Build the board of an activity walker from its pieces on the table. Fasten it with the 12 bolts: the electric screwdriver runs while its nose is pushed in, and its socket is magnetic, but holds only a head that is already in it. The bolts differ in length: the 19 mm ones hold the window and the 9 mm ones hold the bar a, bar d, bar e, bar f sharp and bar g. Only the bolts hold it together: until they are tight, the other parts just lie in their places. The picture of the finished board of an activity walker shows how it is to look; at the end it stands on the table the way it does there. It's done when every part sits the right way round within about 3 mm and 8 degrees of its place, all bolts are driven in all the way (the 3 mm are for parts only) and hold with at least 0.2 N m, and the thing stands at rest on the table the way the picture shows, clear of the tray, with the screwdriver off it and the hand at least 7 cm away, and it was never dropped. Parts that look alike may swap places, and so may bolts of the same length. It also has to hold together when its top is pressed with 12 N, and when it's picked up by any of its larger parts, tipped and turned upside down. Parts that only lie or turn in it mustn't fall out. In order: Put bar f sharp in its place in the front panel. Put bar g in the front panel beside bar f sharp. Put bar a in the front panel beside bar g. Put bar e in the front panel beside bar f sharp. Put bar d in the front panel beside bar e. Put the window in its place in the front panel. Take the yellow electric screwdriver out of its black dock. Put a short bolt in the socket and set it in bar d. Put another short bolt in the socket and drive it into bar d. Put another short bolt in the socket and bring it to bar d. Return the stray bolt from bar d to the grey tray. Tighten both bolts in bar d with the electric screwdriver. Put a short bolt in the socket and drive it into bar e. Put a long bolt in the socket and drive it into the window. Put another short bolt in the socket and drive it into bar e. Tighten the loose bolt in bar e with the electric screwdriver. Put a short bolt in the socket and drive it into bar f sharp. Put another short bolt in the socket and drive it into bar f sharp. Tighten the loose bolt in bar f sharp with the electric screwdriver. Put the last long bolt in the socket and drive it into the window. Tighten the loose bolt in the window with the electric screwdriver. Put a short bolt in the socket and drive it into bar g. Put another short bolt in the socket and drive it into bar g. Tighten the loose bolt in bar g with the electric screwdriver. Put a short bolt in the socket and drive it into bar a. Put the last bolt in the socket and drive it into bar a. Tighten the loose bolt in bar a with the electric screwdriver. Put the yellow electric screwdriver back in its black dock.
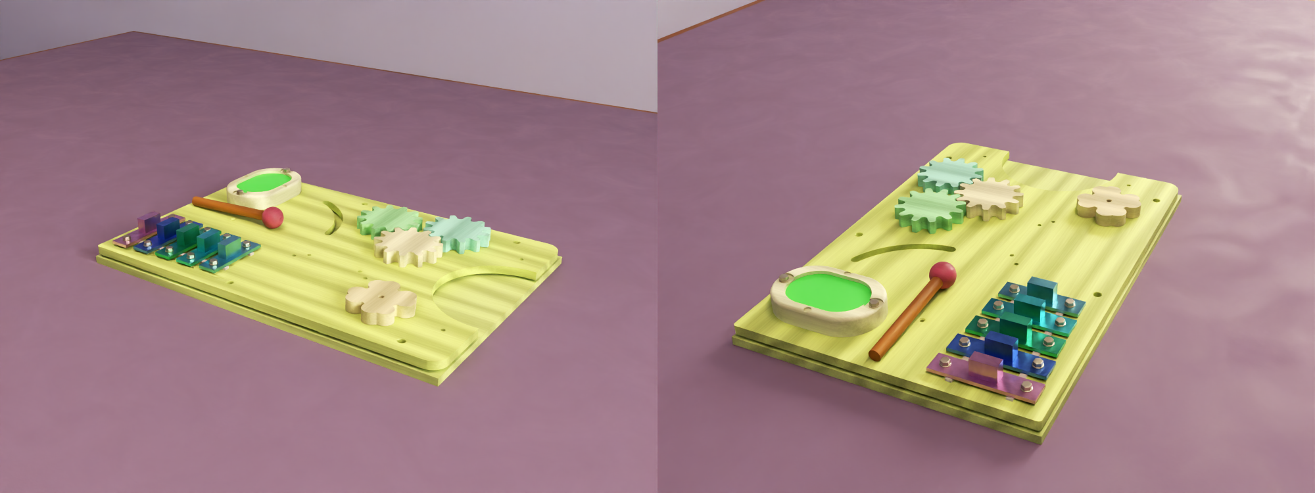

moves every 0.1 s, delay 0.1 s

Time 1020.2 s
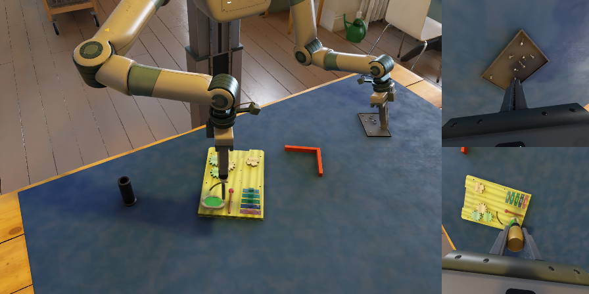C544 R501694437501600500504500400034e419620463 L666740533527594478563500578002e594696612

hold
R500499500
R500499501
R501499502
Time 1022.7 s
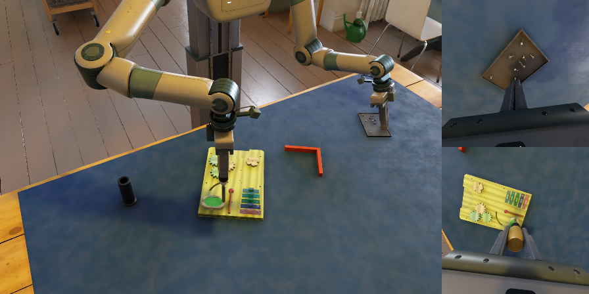C544 R501697437501600500504500400034e420622463 L666740533527594478563500578002e594696612

hold
R500500501
hold
R500498501
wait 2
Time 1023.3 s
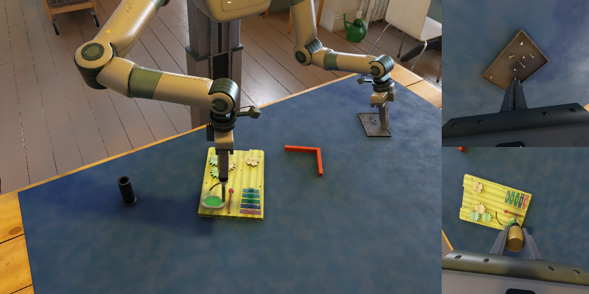C544 R501697437501600500504500400034e420622463 L666740533527594478563500578002e594696612

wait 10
R500499501
R500501501
R500503501
R500504501
R500505501
R500505501
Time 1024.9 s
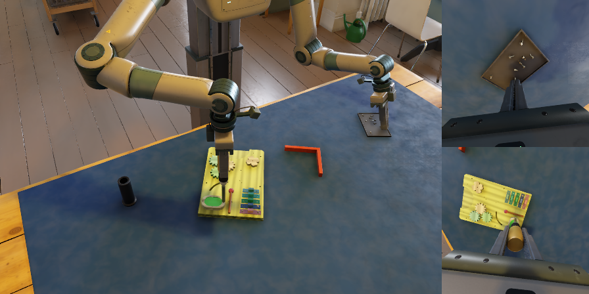C544 R501697437501600500504500400034e420622463 L666740533527594478563500578002e594696612

hold
R499504501
hold
R500503501
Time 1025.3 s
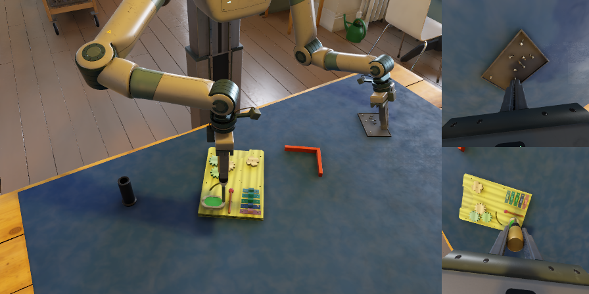C544 R501698437501600500504500400034e420622463 L666740533527594478563500578002e594696611

R500503501
hold
R499503502
R499503501
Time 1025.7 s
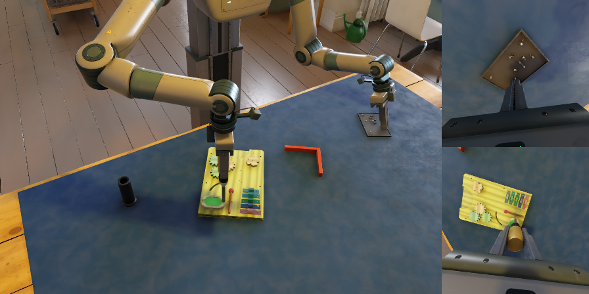C544 R501698437500600500504500400034e420622463 L666740533527594478563500578002e594696611

R499502501
R499499500
R499497501
hold
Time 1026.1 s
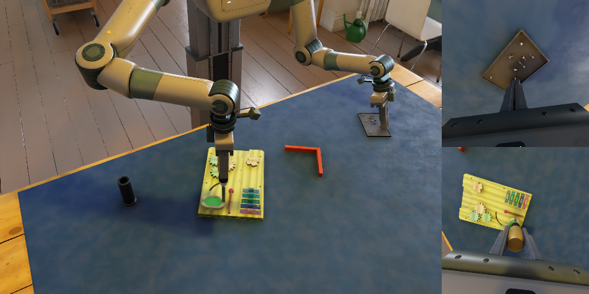C544 R501698437501600500504500400034e420622463 L666740533527594478563500578002e594696611

hold
hold
hold
hold
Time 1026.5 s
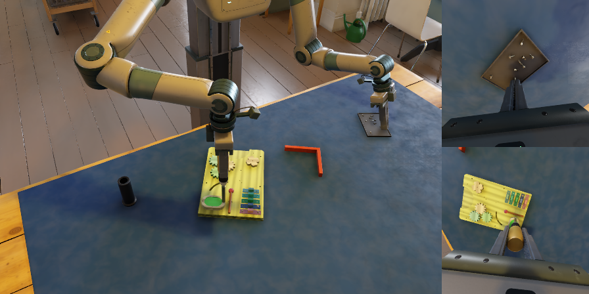C544 R501697437501600500504500400034e419622463 L666740533527594478563500578002e594696611

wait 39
L500498501
R500500499501500500500 L500493501
R499500498503500500500 L498487500500501500500
R499500494505500499500 L491479496501508499500
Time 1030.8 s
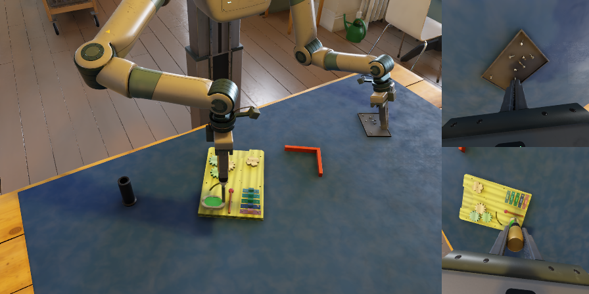C544 R501697436501600500504500400034e419622464 L666740533527594478563500578002e594696612

R498500492508500499500 L481475492503517497500
R498500489510500498500 L470478488505526496500
R497500487512500498500 L463485485506533495500
R497501485513500497500 L459492483506536495500
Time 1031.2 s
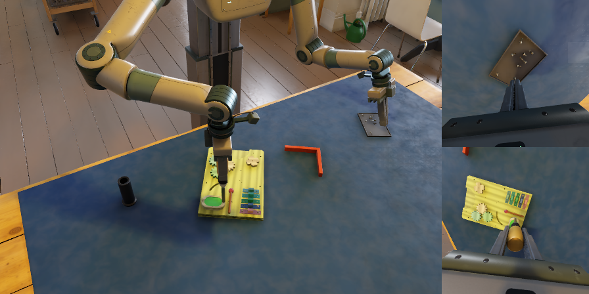C544 R500697434502600508504508400034e421622463 L661733531527593476573496568002e596695613

R497502484514500497500 L458496483505538494500
R497503484515500497500 L456497483505538494500
R497504484514500497500 L456498483504539493500
R497504485514500498500 L455497482504539493500
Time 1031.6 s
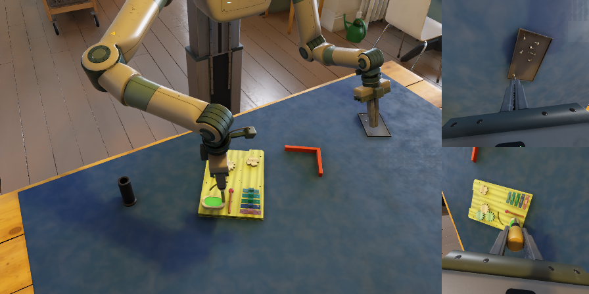C544 R499698428506597523504523403034e425623461 L648731525523593473594487533002e600694618

R498505486513500498500 L456497482504538493500
R498505487512499498500 L455496482504538492500
R498504489511499498500 L455497482503538492500
R498502492508500498500 L455497482503538491500
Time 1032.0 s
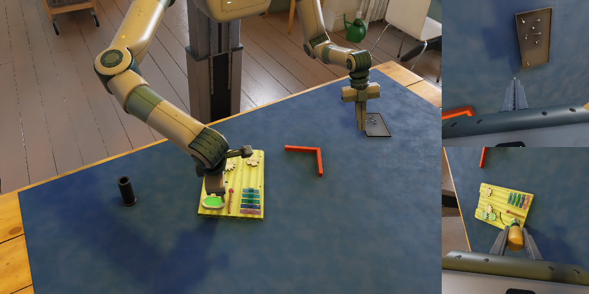C544 R498700423509592538505538408034e434624459 L634730519518593469597478490002e605692620

R499499496505500499500 L456497482502538491500e514495492
R499494499 L456496483502538491500
R499490501 L456497484501538490500
R500485501 L457498483501538490500
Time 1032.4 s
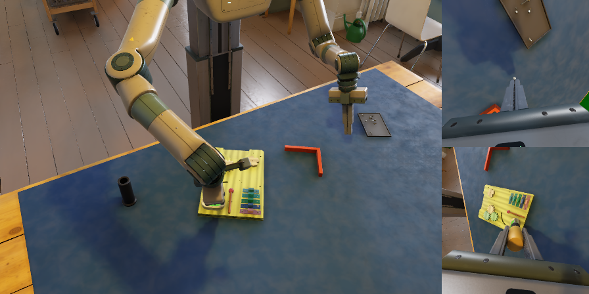C544 R497701420510589545506545411034e440625458 L619729513514593465581469451002e610690619

R502483503 L458500483501537489500
R510479511499500500500 L457500482500537489500
R518476522498500500500 L456500483500537489500
R528476535497500500500 L455498483499537489500
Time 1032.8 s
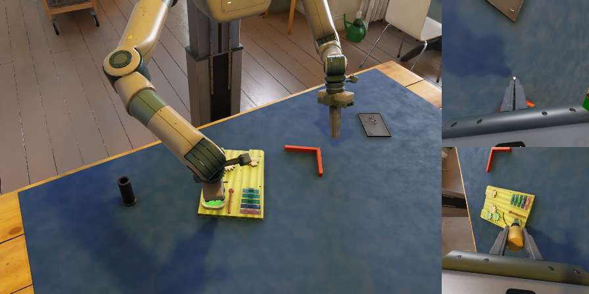C544 R498696421510589545506544411034e438623458 L606729507510592461550461422002e615688614

R535478545496500501500 L455497484499537488500
R540482550496500501500 L456496483499537487500e506494474
R543484552496500501500 L457496483498537487500
R543485551496500501500 L457497482498537487500
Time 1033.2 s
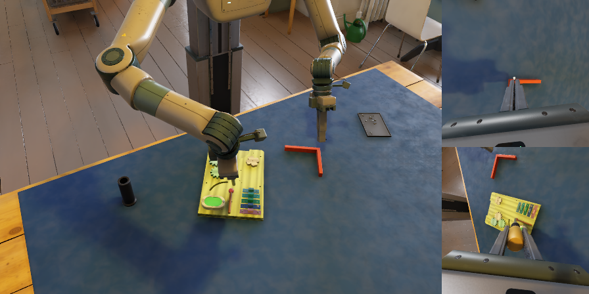C544 R508690433509591540506540409034e434622458 L591728501506590457509457410002e618686607

R540486549497500500500 L456497483498537486500
R534487543497500500500 L456497482497536486500
R527489534 L456497483497536485500
R518492523499500500500 L456497483496536485500
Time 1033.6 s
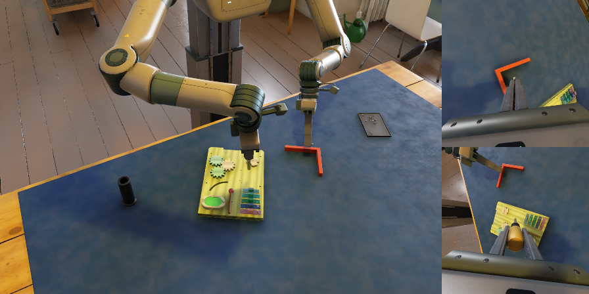C544 R521686448508593536506536407034e437623458 L577728495502589454465457417002e619684598

R512495515 L456496482496536485500
R507497508 L456497483496535485500e497492464
R504497505 L457497483496535484500
R502497504 L457498483495535484500
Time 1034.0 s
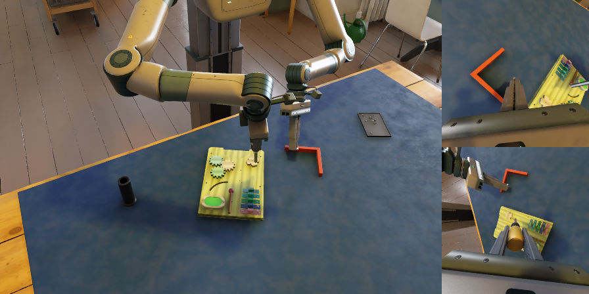C544 R526684454508593535506535406034e439623457 L563727489498587450429463440002e619681586

R502497504 L458497482494535483500
R503497504 L458497482494535483500
R503497504 L458497482494534483500
R503497503 L458496483494533483500
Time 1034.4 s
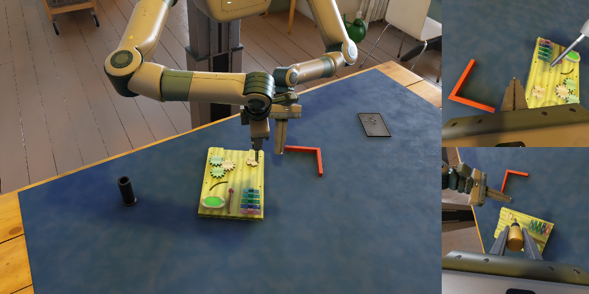C544 R526684455508593535506535406034e440623457 L549726483494584446406477474002e617678574

R502497503 L460496483494531484500e488486463
L466496485494526487500
R501497503 L473496487496520490500
L484497490497512494500
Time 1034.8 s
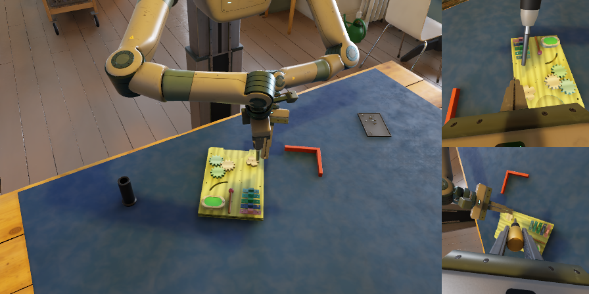C544 R527684455508593535506535406034e440623457 L535726477490582444401495510002e613674562

L491496493
L497497496
L499497498
L499497498
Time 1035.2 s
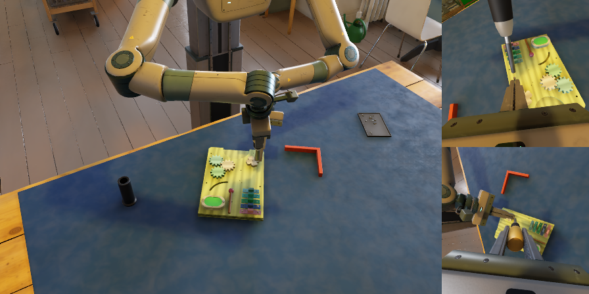C544 R527683455508593535506535406034e440623457 L531725474488581443402500520002e611672557

L499498498
L499497498
L500497498
hold
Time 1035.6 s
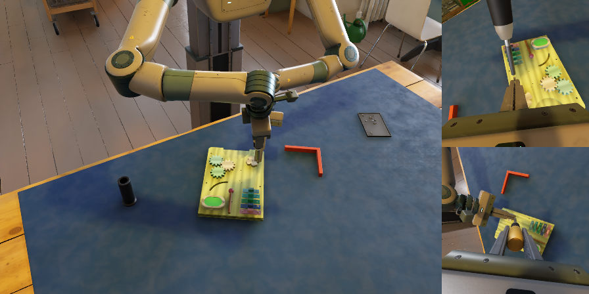C544 R527683455508593535506535406034e440623457 L531724473488581443402500520002e611671556

hold
hold
L500499501
L500498501
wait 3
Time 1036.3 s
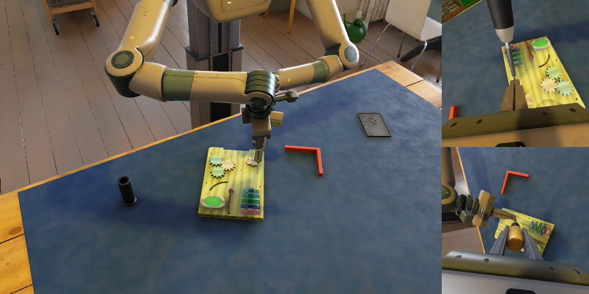C544 R527683455508593535506535406034e440623457 L531724472488581443402500520002e611671556

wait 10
L500497501
L499496500
L499495500
L499495500
L500495500
